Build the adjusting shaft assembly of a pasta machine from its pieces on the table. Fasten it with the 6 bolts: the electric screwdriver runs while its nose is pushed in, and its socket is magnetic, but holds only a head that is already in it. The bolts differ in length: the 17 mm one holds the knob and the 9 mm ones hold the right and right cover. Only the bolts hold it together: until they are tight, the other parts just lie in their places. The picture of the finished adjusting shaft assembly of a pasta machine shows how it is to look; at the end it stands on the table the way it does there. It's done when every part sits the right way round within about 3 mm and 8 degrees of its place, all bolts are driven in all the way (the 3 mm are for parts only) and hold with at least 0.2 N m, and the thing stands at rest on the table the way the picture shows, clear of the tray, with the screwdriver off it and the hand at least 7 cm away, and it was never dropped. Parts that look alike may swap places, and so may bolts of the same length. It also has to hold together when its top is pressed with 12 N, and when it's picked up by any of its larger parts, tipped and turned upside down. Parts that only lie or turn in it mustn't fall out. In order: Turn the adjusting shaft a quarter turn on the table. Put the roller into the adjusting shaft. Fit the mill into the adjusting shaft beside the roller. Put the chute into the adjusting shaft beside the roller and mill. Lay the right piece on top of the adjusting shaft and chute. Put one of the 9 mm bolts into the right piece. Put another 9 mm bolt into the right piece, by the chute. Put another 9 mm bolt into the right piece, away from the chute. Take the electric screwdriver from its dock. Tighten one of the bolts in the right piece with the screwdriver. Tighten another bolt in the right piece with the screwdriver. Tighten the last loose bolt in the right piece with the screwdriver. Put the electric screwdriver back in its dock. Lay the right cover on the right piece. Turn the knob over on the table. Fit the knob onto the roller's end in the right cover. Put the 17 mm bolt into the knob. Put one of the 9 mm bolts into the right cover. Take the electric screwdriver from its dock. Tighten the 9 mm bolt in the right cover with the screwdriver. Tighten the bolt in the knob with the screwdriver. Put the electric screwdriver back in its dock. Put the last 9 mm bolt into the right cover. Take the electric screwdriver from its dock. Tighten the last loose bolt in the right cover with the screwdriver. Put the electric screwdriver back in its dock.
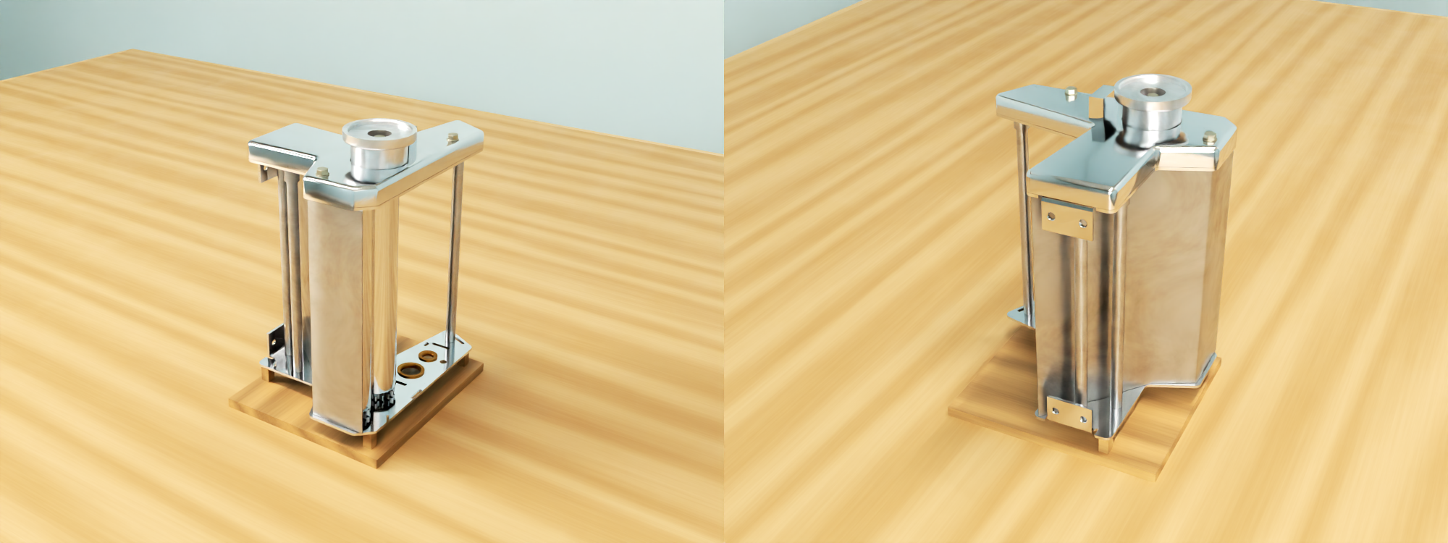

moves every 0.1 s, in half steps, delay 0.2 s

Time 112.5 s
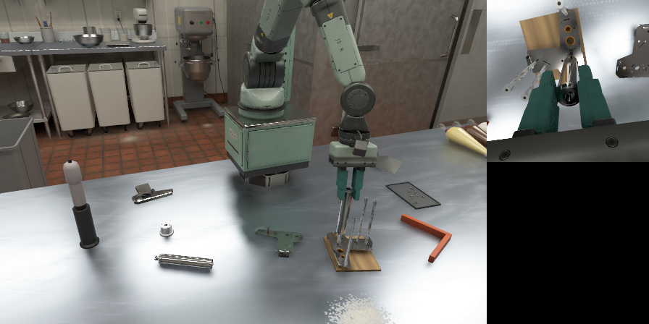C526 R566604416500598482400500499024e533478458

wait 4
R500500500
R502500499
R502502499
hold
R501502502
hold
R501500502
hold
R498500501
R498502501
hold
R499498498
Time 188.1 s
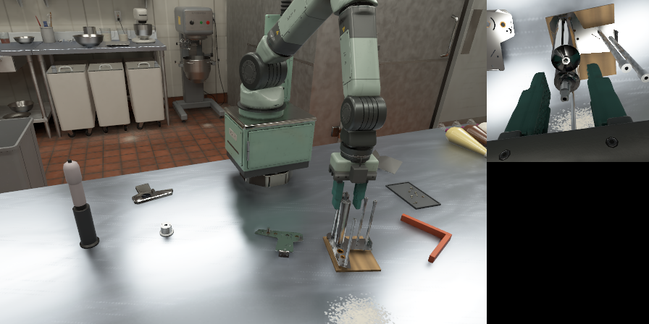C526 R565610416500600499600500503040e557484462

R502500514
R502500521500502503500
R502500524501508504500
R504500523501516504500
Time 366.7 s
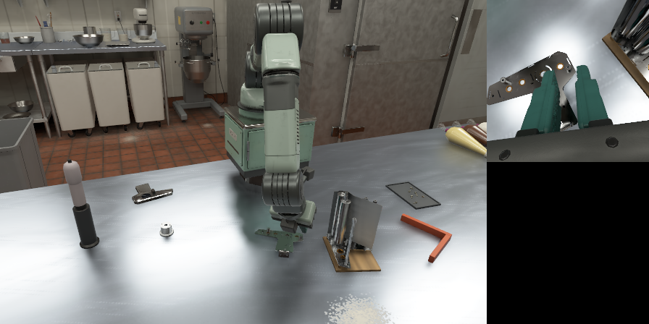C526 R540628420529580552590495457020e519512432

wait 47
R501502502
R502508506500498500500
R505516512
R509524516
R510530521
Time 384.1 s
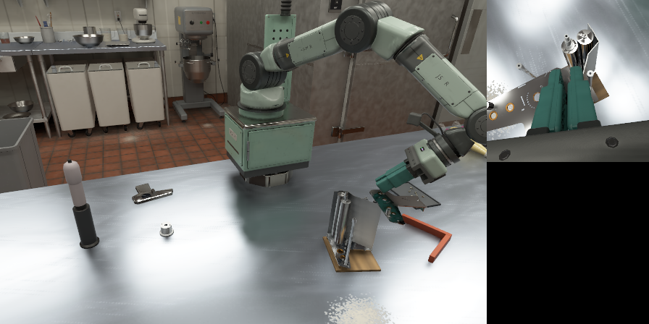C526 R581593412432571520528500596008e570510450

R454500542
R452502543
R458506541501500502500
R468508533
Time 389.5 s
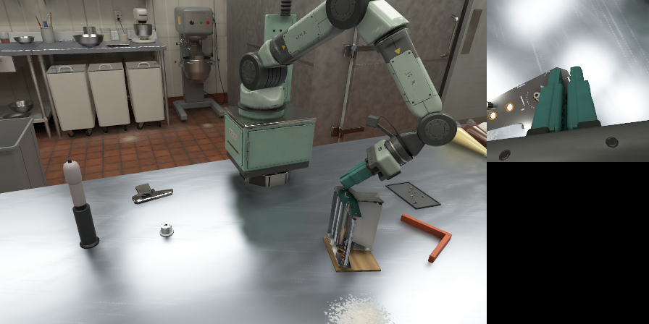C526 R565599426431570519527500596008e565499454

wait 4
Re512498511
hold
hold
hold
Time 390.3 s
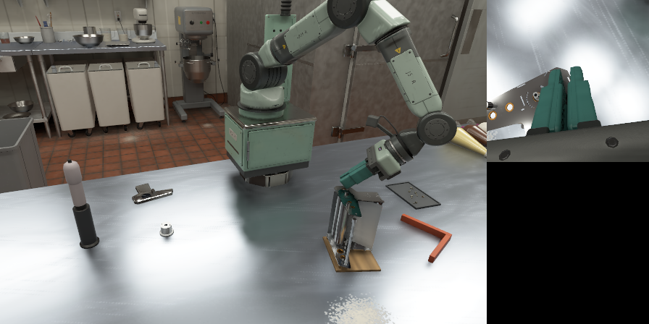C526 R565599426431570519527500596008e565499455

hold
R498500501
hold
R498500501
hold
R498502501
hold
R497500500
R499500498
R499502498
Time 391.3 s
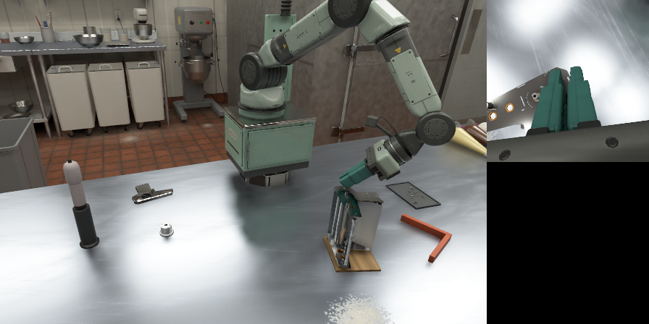C526 R565600427431570519527500596008e566499455

R500502497
hold
R502500499
hold
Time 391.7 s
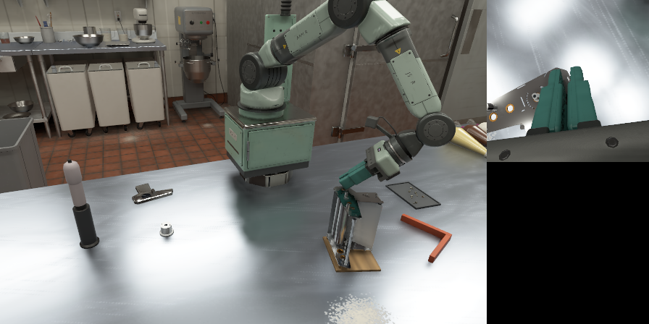C526 R565600427431570520527499596008e566499455

hold
R501502502
hold
hold
R500500500
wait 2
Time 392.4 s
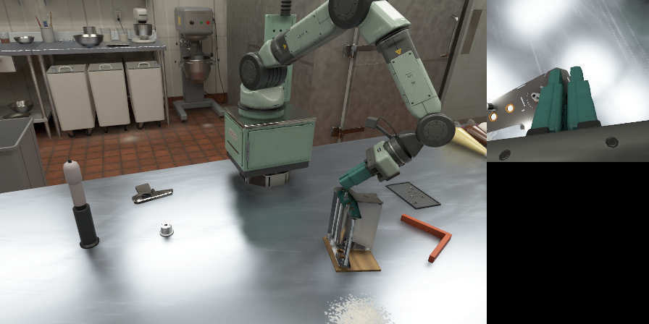C526 R565600427431570519527500596008e566499455

hold
hold
Re509500508
hold
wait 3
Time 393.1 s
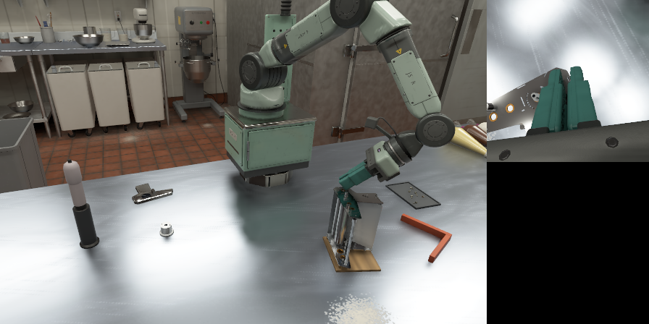C526 R565600427431570520527500596008e567499456

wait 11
R502500499499502498500
R502500499499506496500
R502502499
R500504500
R500506500
R500506500
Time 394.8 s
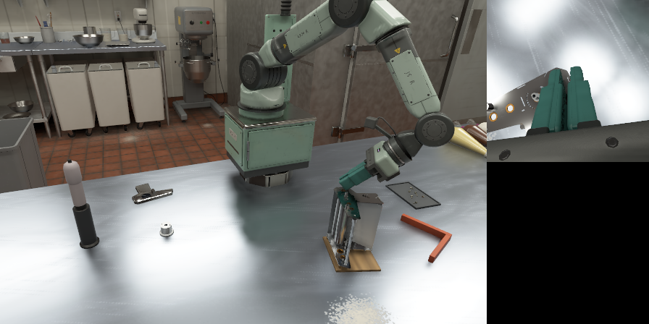C526 R565600427433571521530499596008e566499455

hold
hold
hold
hold
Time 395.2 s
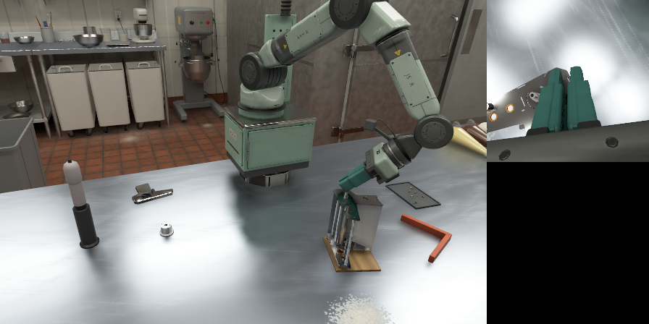C526 R565602427433571521529499596008e567499455

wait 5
R500500500
R500502500
hold
hold
R497502500500496500500
hold
R497502500500496500500
R499500498
R500500500499500498500
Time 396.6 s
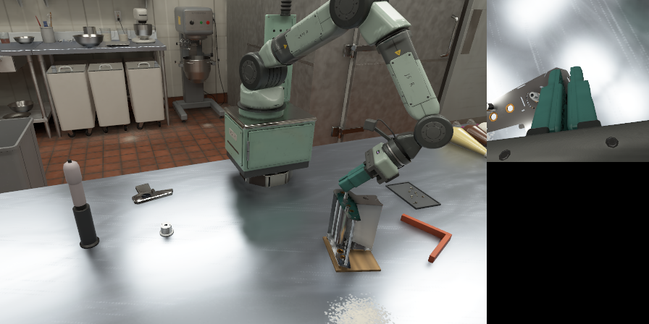C526 R565602427433571520528499596008e567499455

R500500500499502498500
R500502500500504500500
R502502499500506500500
R502500499500506500500
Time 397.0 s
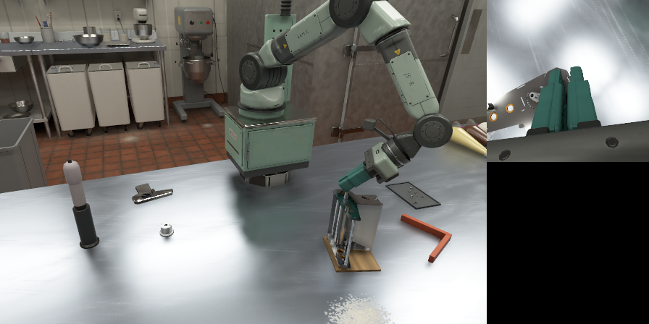C526 R565602427433572520528499596008e567499456

R500500500500504500500
R500500500500504500500
hold
R500502500498500501500
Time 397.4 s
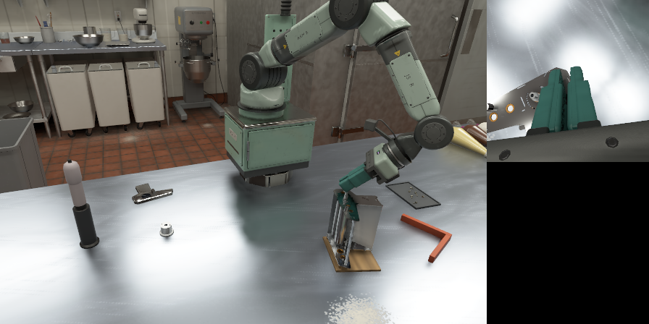C526 R565602427434572523531499595008e567500455

R499502498498498501500
R497502500500496500500
R497500500500494500500
hold
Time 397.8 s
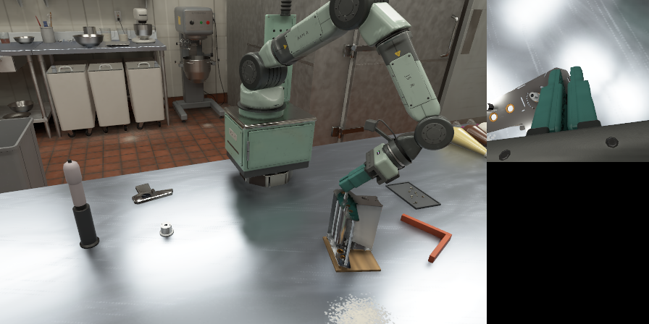C526 R565602426434571522531499595008e567500455

R500500500500498500500
hold
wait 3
Re507500505
hold
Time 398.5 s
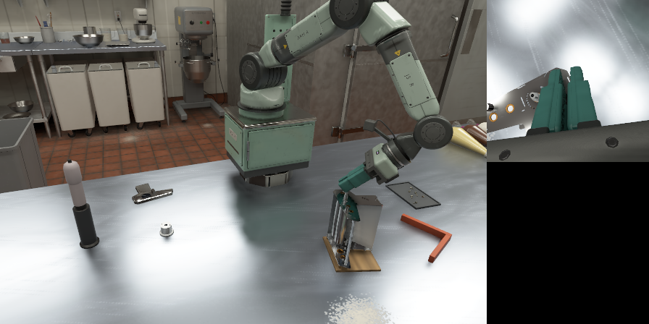C526 R565602426433571520529499596008e567500455

hold
hold
R500500500
hold
R500502500
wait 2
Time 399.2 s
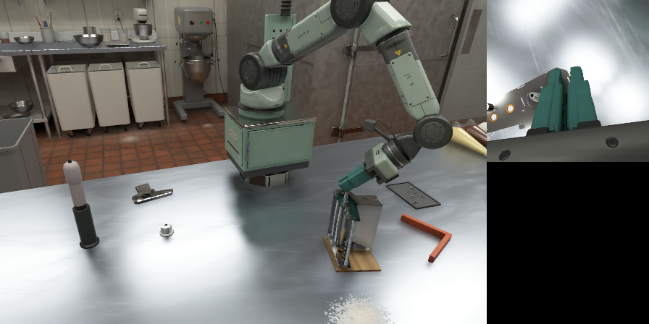C526 R565602427433572520529499596008e568499456

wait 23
R500502500500498500500
hold
R500500500500496500500
hold
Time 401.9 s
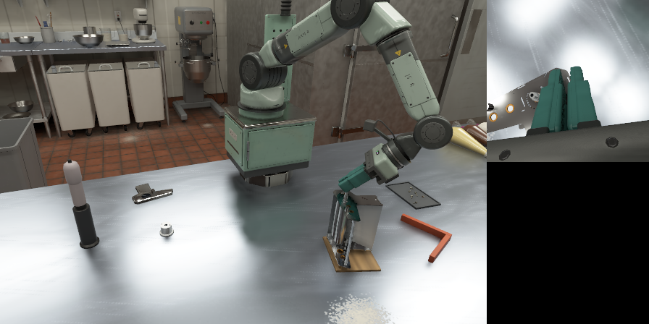C526 R565602426433571520528499596008e568500456

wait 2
R501502502
hold
R500502500500502500500
R500500500500504500500
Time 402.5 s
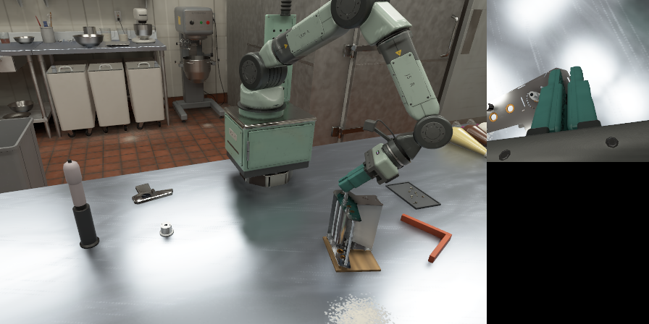C526 R565602427433571519527499596008e568499456

hold
R500502500500504500500
R500502500500504500500
hold
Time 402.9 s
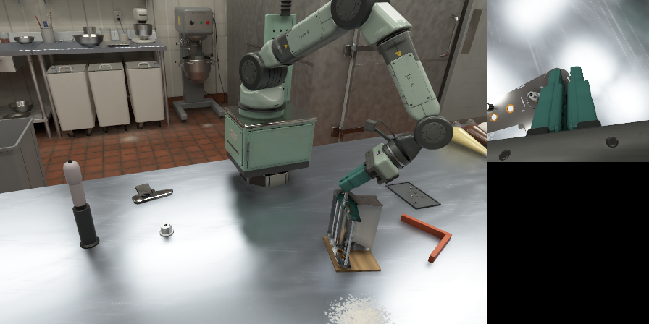C526 R565602427433571520528499596008e568500456

R501500502499502498500
hold
R501502502500502500500
R500502500
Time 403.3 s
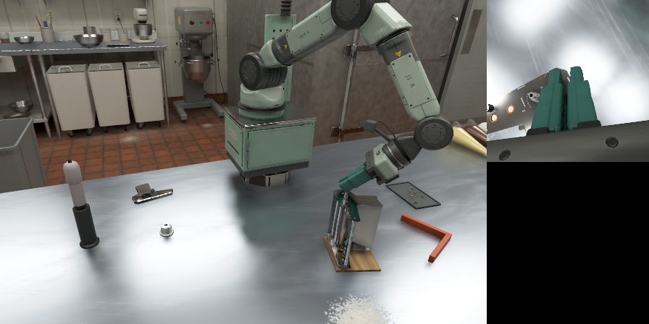C526 R565602427433571521530500595008e568500456

hold
R499500498500498500500
R499500498500496500500
R499502498500496500500
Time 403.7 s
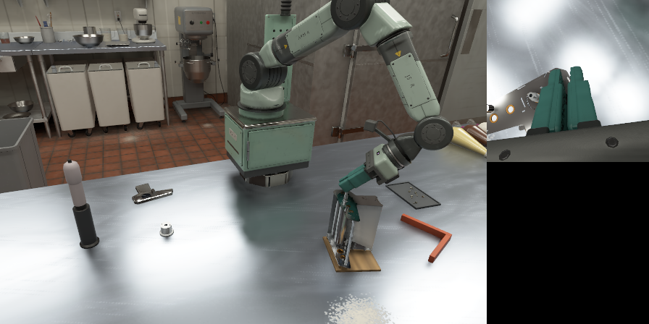C526 R565602427433571522531500595008e568500455

hold
R500500500
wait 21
R500502500
R500502500499498498500
hold
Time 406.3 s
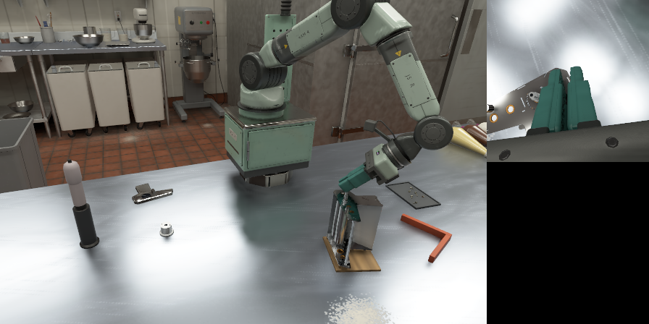C526 R565602427433571521529500596008e568500456

R500500500500498500500
R500502500500498500500
hold
hold
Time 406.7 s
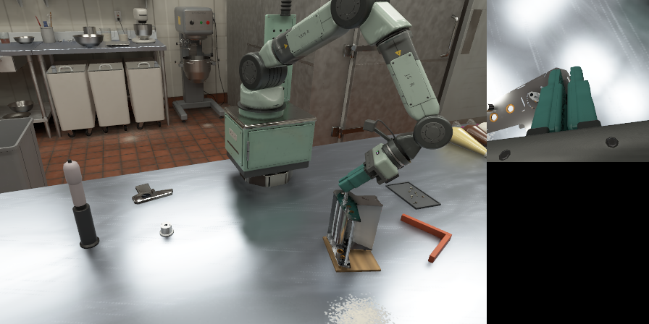C526 R565602427433572520528500596008e568499456

R498500501
R500502500500502500500
hold
R500500500500504500500
R501500502499504498500
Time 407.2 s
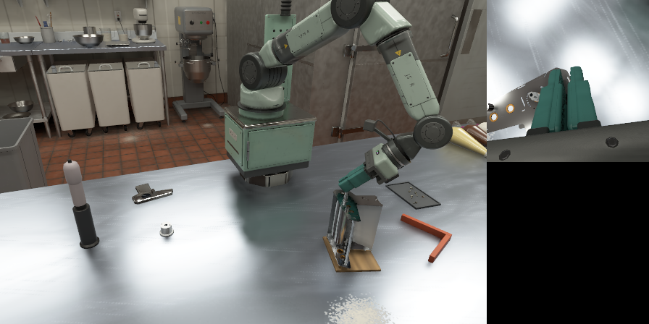C526 R565602427433571520528500596008e568499456

R501502502499504498500
R501502502500504500500
R500502503500504500500
R498500501500504500500
